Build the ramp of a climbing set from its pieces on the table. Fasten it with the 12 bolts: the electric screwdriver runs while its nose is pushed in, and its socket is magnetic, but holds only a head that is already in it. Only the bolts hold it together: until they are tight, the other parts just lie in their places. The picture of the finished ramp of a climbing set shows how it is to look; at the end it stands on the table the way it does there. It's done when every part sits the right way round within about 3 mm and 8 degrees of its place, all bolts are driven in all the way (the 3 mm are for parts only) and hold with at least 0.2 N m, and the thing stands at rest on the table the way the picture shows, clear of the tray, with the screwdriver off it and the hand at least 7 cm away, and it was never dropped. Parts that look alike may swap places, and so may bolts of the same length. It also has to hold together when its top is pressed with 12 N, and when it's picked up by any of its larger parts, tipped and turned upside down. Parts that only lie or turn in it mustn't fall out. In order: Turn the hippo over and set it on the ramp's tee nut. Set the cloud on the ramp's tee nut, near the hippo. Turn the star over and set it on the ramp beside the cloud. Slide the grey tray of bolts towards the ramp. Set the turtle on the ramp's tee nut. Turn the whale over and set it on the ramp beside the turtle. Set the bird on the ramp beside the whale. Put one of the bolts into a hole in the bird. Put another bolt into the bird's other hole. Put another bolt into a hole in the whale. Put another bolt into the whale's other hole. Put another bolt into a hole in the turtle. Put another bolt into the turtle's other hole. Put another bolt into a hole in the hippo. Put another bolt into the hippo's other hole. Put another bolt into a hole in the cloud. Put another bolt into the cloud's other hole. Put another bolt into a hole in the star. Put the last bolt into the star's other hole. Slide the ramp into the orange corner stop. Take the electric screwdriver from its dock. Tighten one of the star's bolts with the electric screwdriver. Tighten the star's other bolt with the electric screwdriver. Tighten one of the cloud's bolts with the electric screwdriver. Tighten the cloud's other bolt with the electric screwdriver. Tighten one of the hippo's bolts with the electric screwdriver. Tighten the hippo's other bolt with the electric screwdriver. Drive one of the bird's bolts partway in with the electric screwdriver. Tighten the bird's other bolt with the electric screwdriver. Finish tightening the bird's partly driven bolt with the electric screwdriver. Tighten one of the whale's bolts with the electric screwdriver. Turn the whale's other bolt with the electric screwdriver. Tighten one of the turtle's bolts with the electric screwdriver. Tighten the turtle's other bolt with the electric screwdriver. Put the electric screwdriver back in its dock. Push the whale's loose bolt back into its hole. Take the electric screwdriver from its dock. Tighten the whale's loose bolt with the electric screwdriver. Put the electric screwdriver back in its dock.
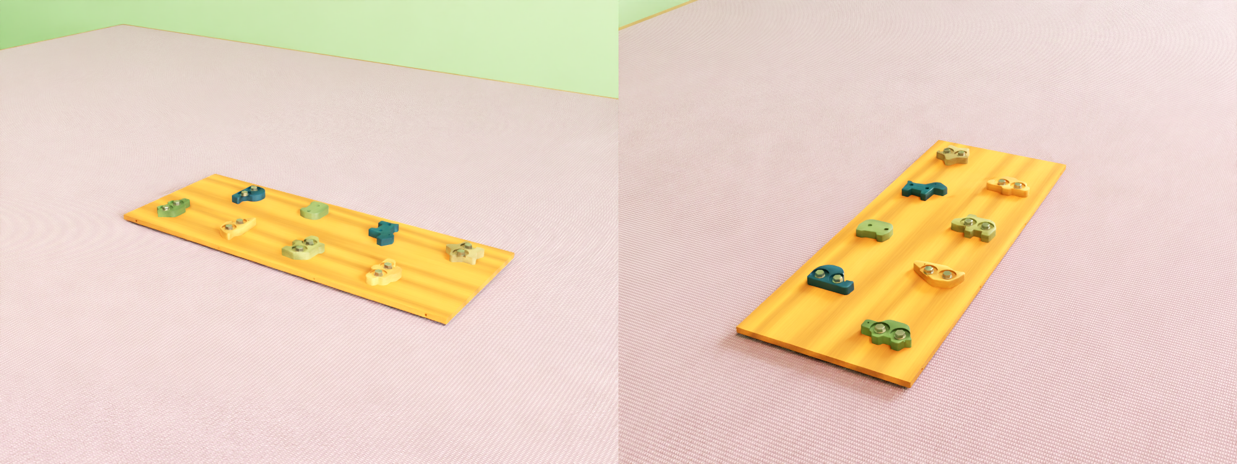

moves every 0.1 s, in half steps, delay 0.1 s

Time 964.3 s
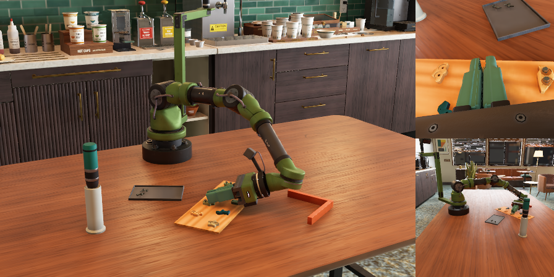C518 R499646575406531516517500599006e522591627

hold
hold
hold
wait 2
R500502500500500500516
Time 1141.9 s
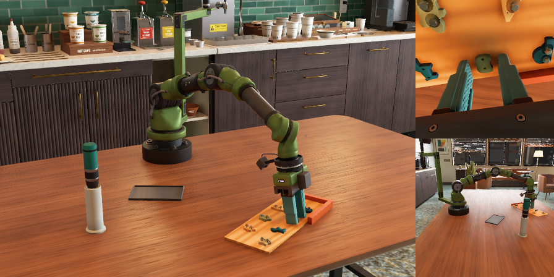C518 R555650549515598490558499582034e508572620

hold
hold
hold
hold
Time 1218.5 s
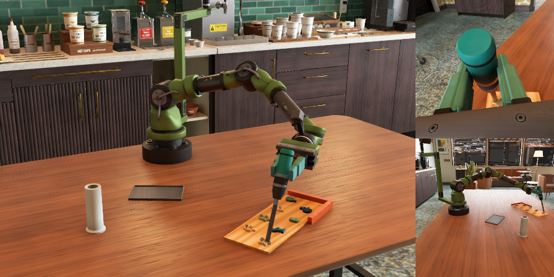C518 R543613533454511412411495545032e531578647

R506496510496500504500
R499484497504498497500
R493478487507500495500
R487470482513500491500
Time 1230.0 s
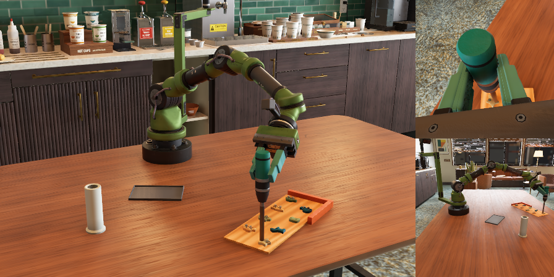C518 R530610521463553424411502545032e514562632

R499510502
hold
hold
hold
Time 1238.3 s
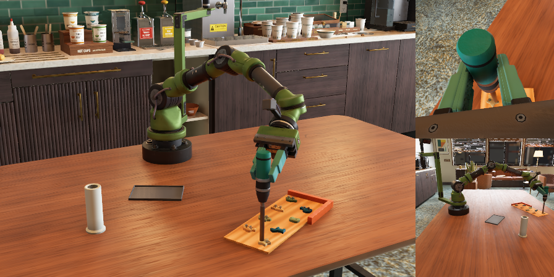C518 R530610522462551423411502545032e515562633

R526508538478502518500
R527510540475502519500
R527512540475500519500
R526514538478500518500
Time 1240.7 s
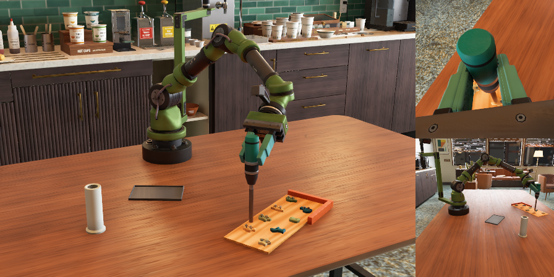C518 R525606536462553424411501545032e514549645

hold
hold
hold
hold
R500498500
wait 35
R498500499
R496504498
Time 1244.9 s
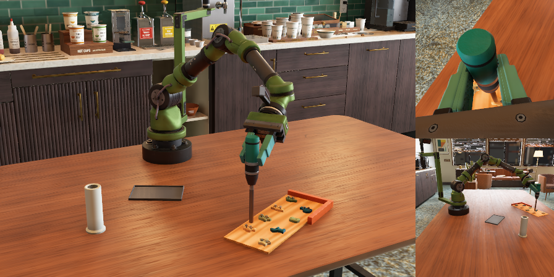C518 R525606536462553424411501545032e514549645

R496508498
R498510499
R499508502
R499508502
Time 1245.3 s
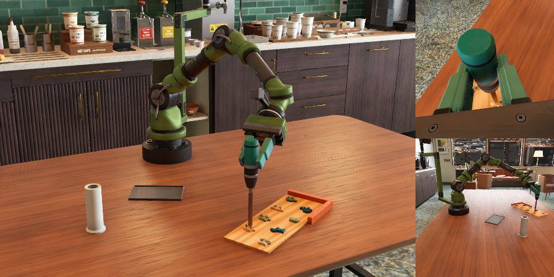C518 R524608536462553424411501545032e514550645

R502506501
R502506501502500501500
R503504499
R504506500
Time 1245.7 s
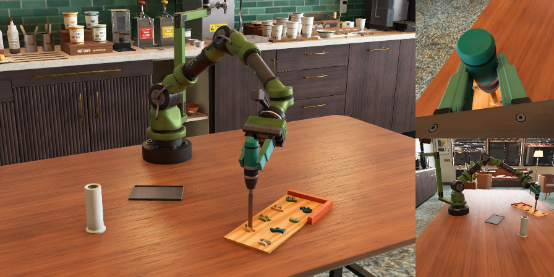C518 R525608536462553424411500545032e514550645

R506506501
hold
hold
hold
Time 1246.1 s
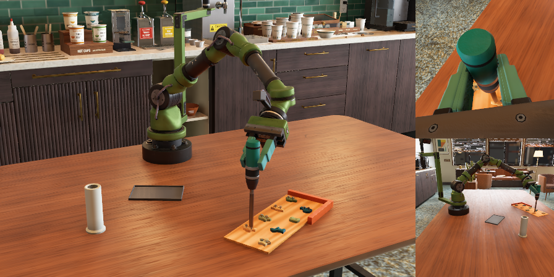C518 R525608536462553424411500545032e515550644

hold
hold
hold
R500506500
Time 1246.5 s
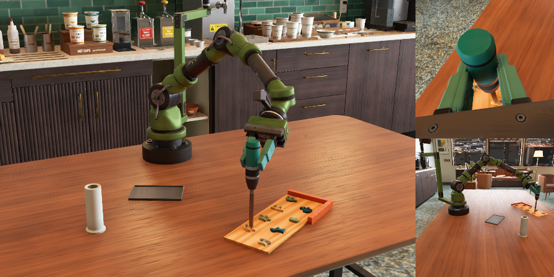C518 R525608536462553424411500545032e515550644

R499508502
R497510501
R497510501
R497510501
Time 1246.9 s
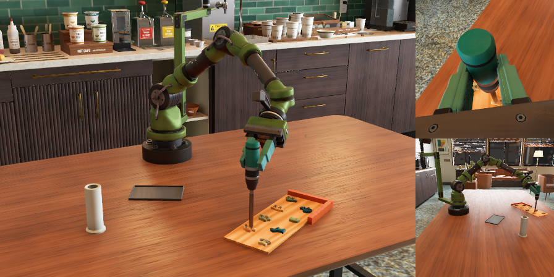C518 R525609536462553424411501545032e514550645

hold
R499510502
hold
R499510502
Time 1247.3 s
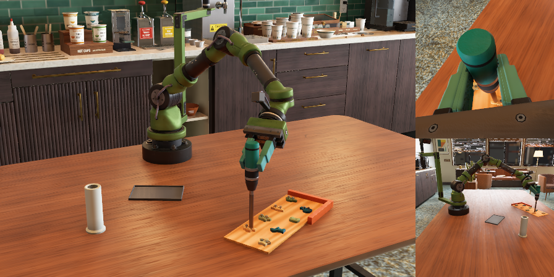C518 R525609536462553424411501545032e515550645

R497510501
R497510501
R497510501
R497512501
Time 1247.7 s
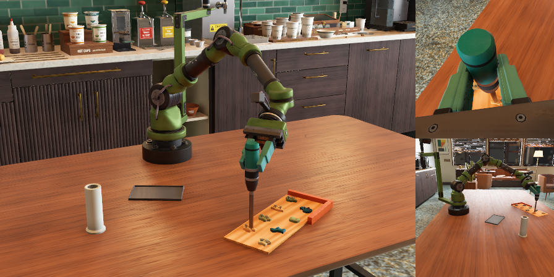C518 R525610536462553424411501545032e515550645

hold
hold
R499512502
hold
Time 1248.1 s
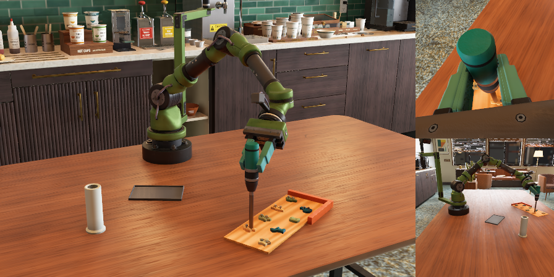C518 R525610536462552424411501545032e515550645

hold
hold
R496512503
hold
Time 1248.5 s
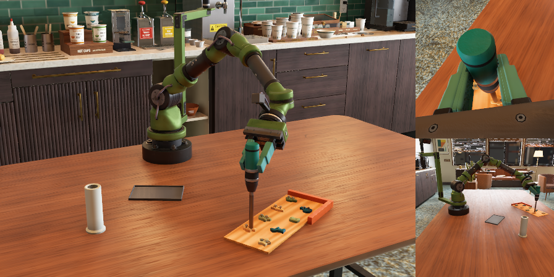C518 R525610536462552424411501545032e515551645

hold
hold
hold
hold
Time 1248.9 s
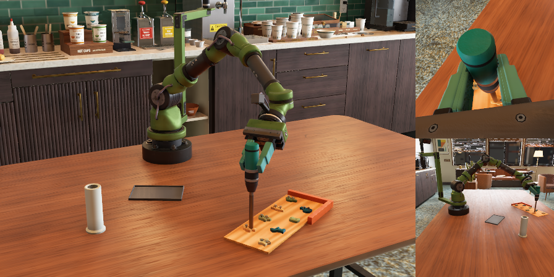C518 R525610536462552423411501545032e515550645

hold
hold
hold
hold
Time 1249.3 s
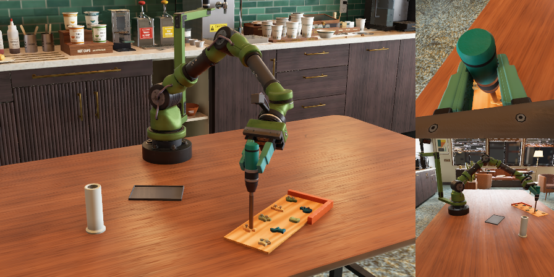C518 R525610536462552423411501545032e515551645

R497512501
hold
hold
R497512501
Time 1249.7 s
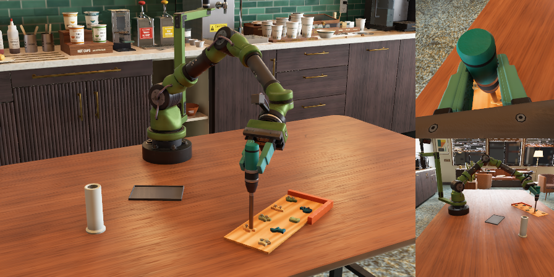C518 R525611536462552424411501545032e515551645

hold
hold
hold
hold
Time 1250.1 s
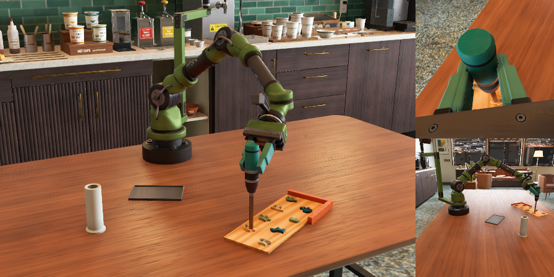C518 R525611536462552424411501545032e515551645

R496512503
hold
hold
hold
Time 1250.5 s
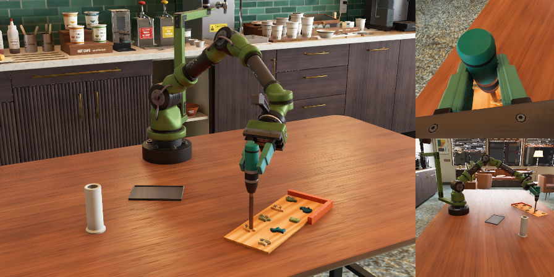C518 R525611536463552423411501545032e515551645

R497512501
hold
hold
hold
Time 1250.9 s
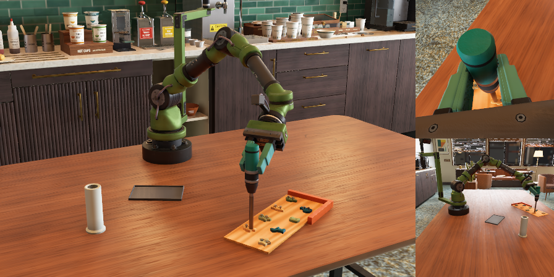C518 R525611536463552423411501545032e515551645

hold
hold
hold
hold
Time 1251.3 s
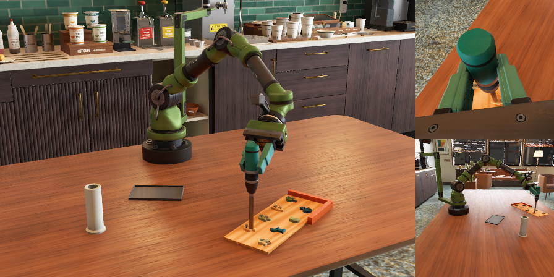C518 R525611536462552423411501545032e515551645

hold
hold
Re493500492
hold
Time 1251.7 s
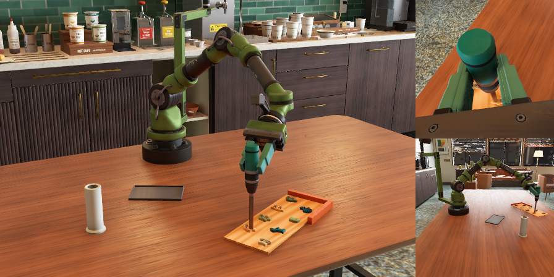C518 R525611536462552423411501545032e515551644

hold
hold
hold
hold
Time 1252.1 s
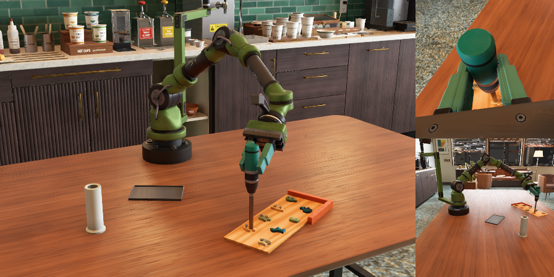C518 R525611536462552424411501545032e514550644

hold
hold
hold
hold
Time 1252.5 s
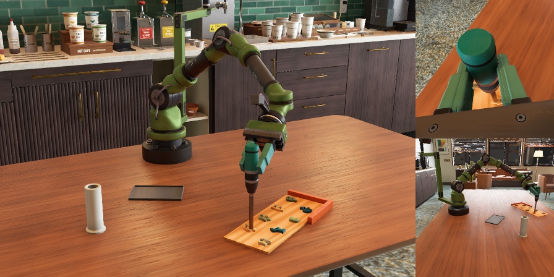C518 R525611536462552424411501545032e514550644

hold
hold
hold
hold
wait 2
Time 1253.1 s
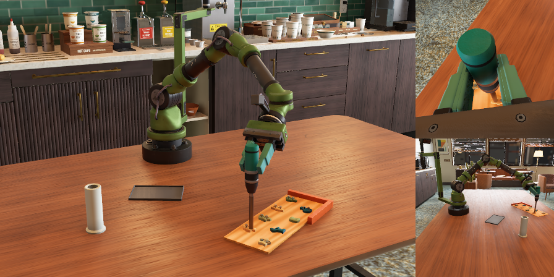C518 R525611536462552424411501545032e514550644

R500508504501500503500
R501502507498500504500
R508502515492500507500
R516506526485502513500
R522508533479502516500
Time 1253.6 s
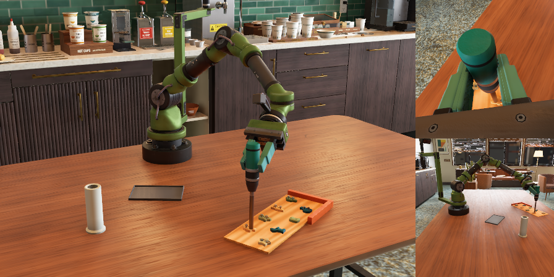C518 R526610538461546421411501545032e518552649

R522510536476500517500
R523512538475500519500
R524514541475502519500
R523516538477502520500
